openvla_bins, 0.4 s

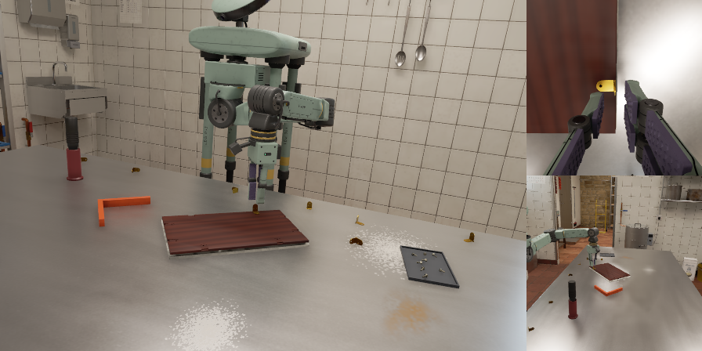R -12 51 1016, -8 95 29, -33 -30 90, 21. Base. Camera 403, 8 -95 -29

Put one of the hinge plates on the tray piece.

134 114 127 128 128 128 42 128 128 128
